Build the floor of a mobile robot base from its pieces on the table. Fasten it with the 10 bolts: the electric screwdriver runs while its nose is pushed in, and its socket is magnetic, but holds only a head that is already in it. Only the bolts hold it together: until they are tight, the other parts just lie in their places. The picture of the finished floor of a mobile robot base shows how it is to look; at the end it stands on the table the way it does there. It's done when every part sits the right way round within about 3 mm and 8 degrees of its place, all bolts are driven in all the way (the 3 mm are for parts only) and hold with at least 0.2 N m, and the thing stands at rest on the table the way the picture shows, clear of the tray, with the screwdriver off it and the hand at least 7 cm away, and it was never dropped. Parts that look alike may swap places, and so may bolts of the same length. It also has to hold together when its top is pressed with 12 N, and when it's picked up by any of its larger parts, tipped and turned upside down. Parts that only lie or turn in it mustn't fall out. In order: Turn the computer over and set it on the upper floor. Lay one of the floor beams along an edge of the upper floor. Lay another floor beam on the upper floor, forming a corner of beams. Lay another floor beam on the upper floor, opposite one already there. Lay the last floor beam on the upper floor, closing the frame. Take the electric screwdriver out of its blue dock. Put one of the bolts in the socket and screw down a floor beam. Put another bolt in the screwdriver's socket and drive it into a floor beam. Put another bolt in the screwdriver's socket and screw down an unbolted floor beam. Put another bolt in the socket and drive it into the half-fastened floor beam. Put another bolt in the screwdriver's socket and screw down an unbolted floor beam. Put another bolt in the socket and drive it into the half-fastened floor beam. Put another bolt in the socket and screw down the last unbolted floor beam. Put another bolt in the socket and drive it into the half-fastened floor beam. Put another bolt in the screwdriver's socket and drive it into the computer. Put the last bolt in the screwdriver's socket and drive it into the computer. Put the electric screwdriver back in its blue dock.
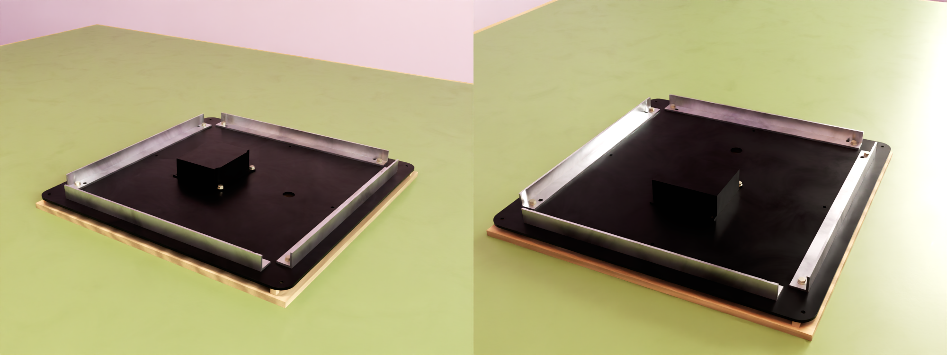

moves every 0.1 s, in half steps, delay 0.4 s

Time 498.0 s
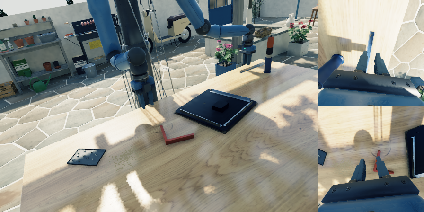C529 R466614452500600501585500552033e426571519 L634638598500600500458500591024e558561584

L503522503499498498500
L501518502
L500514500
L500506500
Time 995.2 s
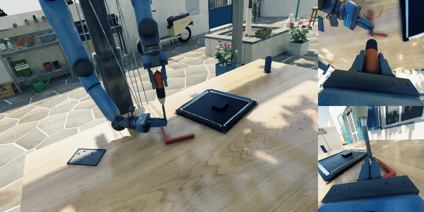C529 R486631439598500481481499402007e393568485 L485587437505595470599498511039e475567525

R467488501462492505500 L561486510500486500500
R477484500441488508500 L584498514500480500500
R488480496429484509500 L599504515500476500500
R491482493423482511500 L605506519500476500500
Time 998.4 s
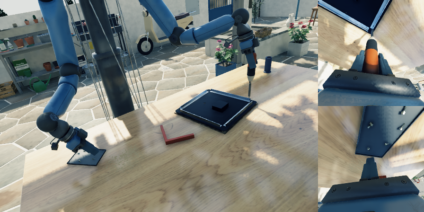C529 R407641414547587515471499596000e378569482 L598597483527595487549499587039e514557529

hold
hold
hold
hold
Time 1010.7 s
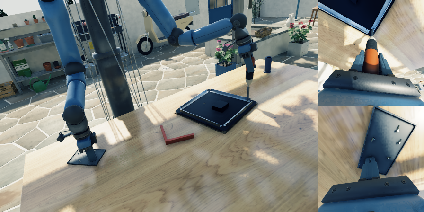C529 R401649412499600500472500596002e381570486 L596602483527595487549499587039e512559530

L504498501
L503500503
L499500503
L496502501
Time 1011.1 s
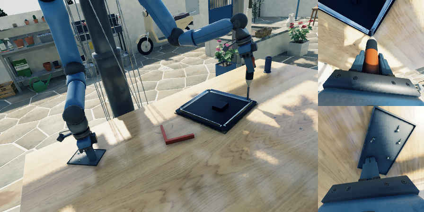C529 R401649412500600500472500596002e381570486 L596602483527595487549499587039e512558530

hold
L498504501
hold
hold
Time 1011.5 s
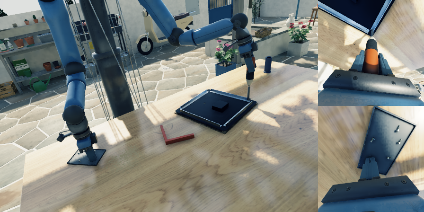C529 R401649412500600500472500596002e381570486 L597602483527595486549499587039e512558530

hold
hold
hold
hold
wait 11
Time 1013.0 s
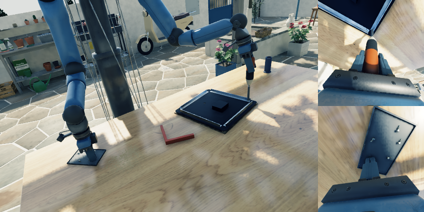C529 R401649412500600500472500596002e381570486 L597602483527595486549499587039e512558530

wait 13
R500494500 L497500499
R500482500500502500500 L497494499
R517472505503512490500 L498492501
R536466512507528478500
R556474520511542466500 L502492499
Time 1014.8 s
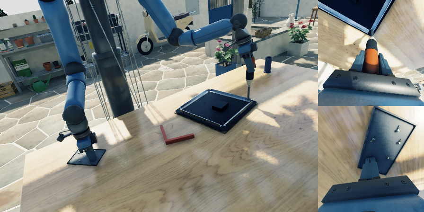C529 R401649412500600500472500596002e381570487 L597602483527595486549499587039e512559530

R571486525515552459500
R575492526520558456500 L498494501
R574494522527560456500
R570492524533560461500
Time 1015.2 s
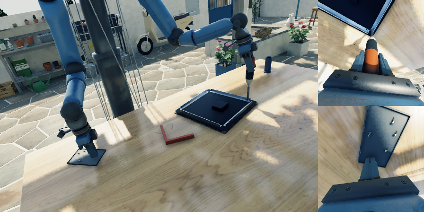C529 R407643413511599502487499599002e381570489 L596601483527595487549499587039e512558530

R566490525538558463500
R564490524540556464500
R561490522545554467500
R561488522549552470500
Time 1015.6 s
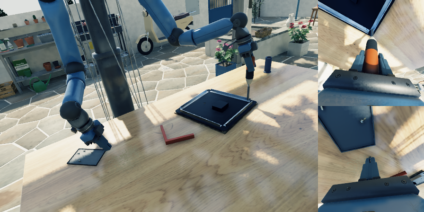C529 R421641418540592506523484596002e380570491 L596601483527595487549499587039e512558530

R561488521551550471500
R559490521554548474500
R556490518557548475500
R554490519558546477500
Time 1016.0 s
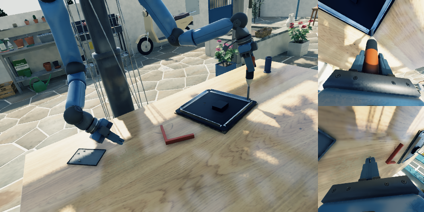C529 R438639424568573510552443563002e380570492 L596601483527595487549499587039e512558530

R554490519560544478500
R554490519563542479500
R552490520563540479500
R552492520563540481500
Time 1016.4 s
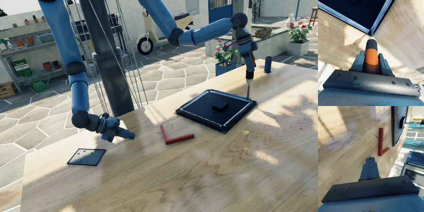C529 R451636429583555508554416512002e380570493 L596601483527595487549499587039e512558530

R551494518564538483500
R551492518566536483500
R549492518566536483500
R548492516567534484500
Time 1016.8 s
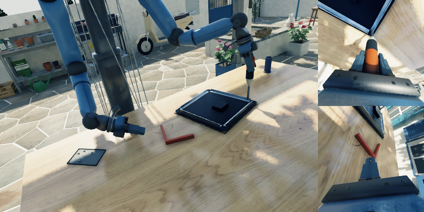C529 R463634433592539502536417457002e380571494 L596601483527595487549499587039e512558530

R546494515569532484500
R541496513563530486500
R534498513555526487500
R525498510539520490500
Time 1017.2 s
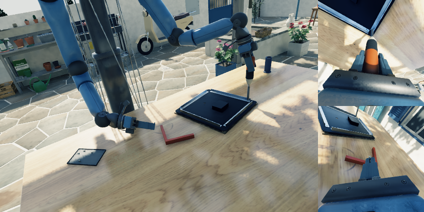C529 R475632437596528493509448415002e381571495 L596601483527595487549499587039e512558530

R515498505524512496500
R505498502512506498500
R501498502
hold
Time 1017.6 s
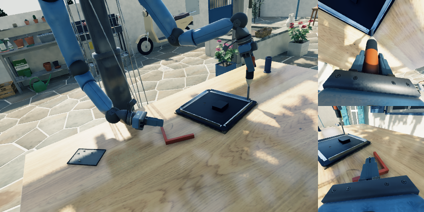C529 R483632439596523484485491401002e382571496 L596601483527595487549499587039e512558530

hold
hold
hold
hold
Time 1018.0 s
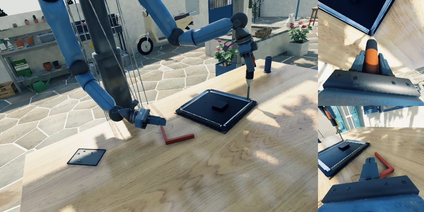C529 R485631440595523481481499402002e382571496 L596601483527595487549499587039e512558530

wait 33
L501496502
L503498501
hold
L500498500
L500498500
L501498502
L499498503
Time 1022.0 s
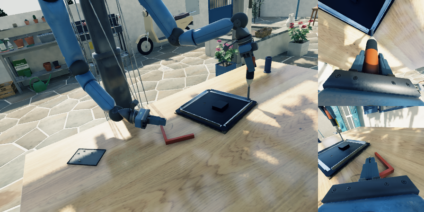C529 R485631440595523481481499402002e382571496 L597601483527595487549499587039e512558530

L496498501
L496498499
L497496497
hold
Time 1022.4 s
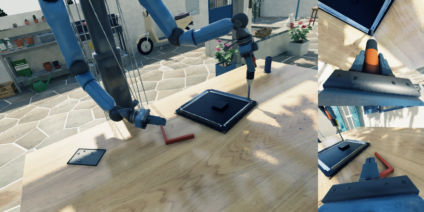C529 R485631440595523481481499402002e382571496 L597602483527595486549499587039e512558530

L501496497
L502496499
L503496501
L501498504
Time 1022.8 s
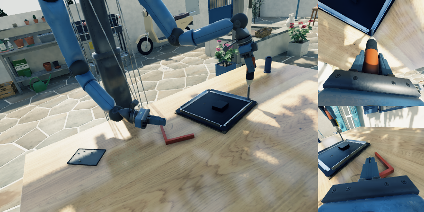C529 R485631440595523481481499402002e382571496 L597602483527595487549499587039e512558530

L500498506
L496498506
hold
L496498499
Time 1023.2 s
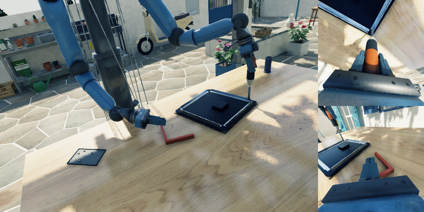C529 R485631440595523481481499402002e382571496 L597602483527595486549499587039e513558530

L497500499
hold
L500500500
hold
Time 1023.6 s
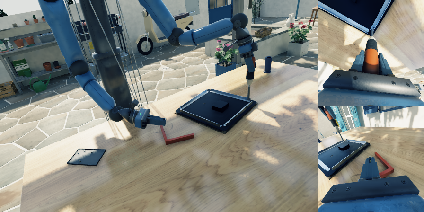C529 R485631440595523481481499402002e382571496 L597602483527595486549499587039e512558530

hold
hold
hold
hold
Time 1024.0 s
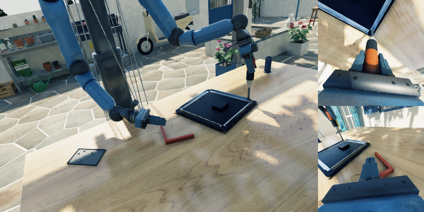C529 R485631440595523481481499402002e382571496 L597603483527595486549499587039e512558530

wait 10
L498498501
L496502501
L496504499
L498506501
L498506501
L498506501
hold
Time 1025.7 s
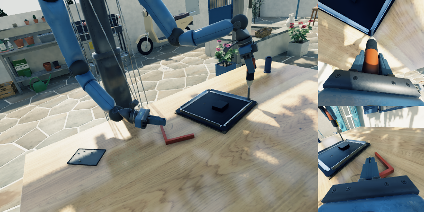C529 R485631440595523481481499402002e382571496 L597603483527595486549499587039e512558530

hold
L498506501
hold
L498508501
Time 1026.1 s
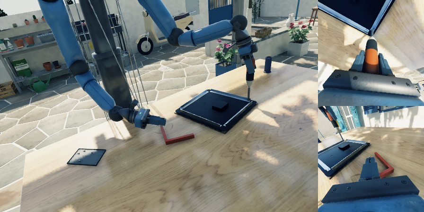C529 R485631440595523481481499402002e382571496 L597603483528595486549498587039e512558530

hold
L498508501
hold
L498508501
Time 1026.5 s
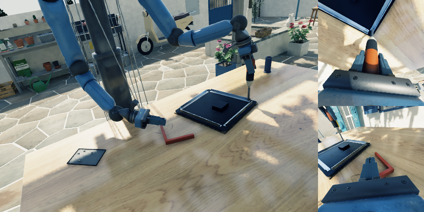C529 R485631440595523481481499402002e382571496 L597604483528595486549498587039e512558530

L498510501
hold
hold
L500508500
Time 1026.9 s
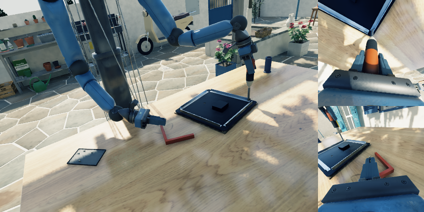C529 R485631440595523481481499402002e382571496 L597604483528595486549498587039e512559530

hold
L498508501
hold
hold
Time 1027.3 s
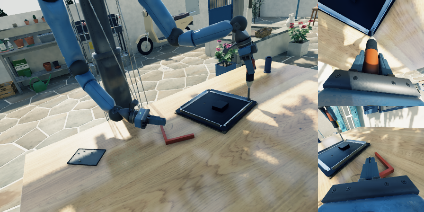C529 R485631440595523481481499402002e382571496 L597604483528595486549498587039e512558530

hold
hold
hold
hold
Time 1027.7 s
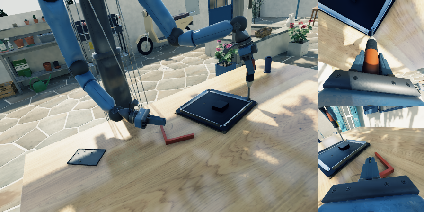C529 R485631440595523481481499402002e382571496 L597604483528595486549498587039e512558530

hold
hold
hold
hold
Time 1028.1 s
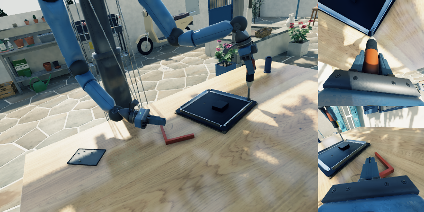C529 R485631440595523481481499402002e382571496 L597604483528595486549498587039e512558530

hold
hold
hold
hold
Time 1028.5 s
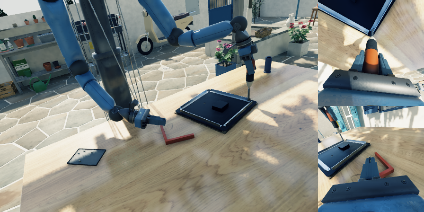C529 R485631440595523481481499402002e382571496 L597604483528595486549498587039e512559530

hold
hold
hold
hold
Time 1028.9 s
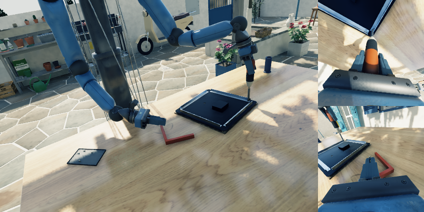C529 R485631440595523481481499402002e382571496 L597605483528595487548498588039e512558530

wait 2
L498502501
L498498501
L498496501
L499494503
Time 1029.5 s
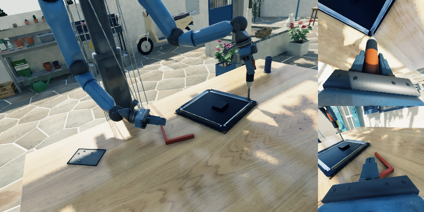C529 R485631440595523481481499402002e382571496 L597605483528595486548498587039e512558530

hold
hold
L498496501
L498502501
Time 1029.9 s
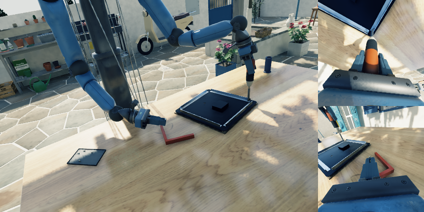C529 R485631440595523481481499402002e382571496 L597604483528595486549499587039e512559530

L498506501
L498510501
L500510500
L500508500
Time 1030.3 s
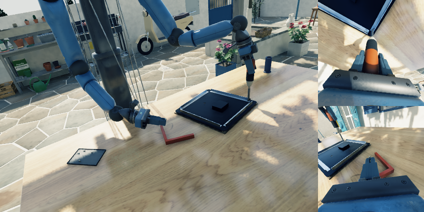C529 R485631440595523481481499402002e382571496 L597604483527595486549499587039e512558530

hold
hold
hold
hold
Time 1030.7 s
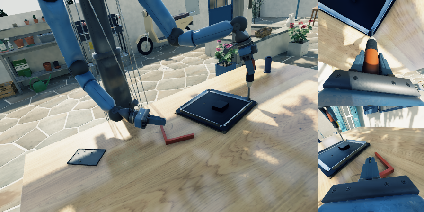C529 R485631440595523481481499402002e382571496 L597605483527595487548499588039e512558530

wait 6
L498504501
L498494501
L498484501
L500472500
L492456496
L471452485500506500500
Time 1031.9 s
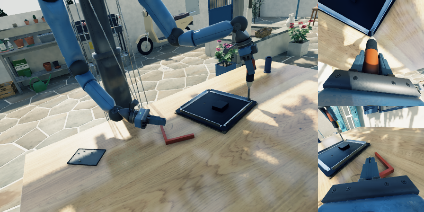C529 R485631440595523481481499402002e382571496 L597604483527595486549498587039e512558530

L448458468500514500500
L430472453500522500500
L419482446500524500500
L414484446500524500500
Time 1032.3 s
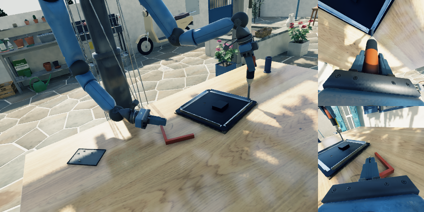C529 R485631440595523481481499402002e382571496 L596598482527595486549499587039e512558529

L413482447500526500500
L409482448500526500500
L406484451500526500500
L405484454498526501500
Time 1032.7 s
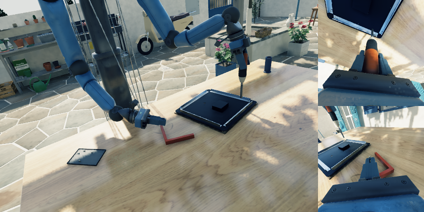C529 R485631440595523481481499402002e382571496 L580593472524595483562498578039e504561528

L403484456498526501500
L403482461500526500500
L402484463500526500500
L402484465501526502500
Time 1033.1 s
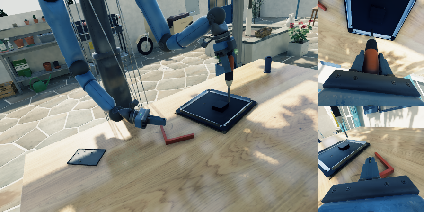C529 R485631440595523481481499402002e382571496 L560589460521595478577498564039e496564527

L404482469501526502500
L402482471498526501500
L401482472498528501500
L402480476500528500500
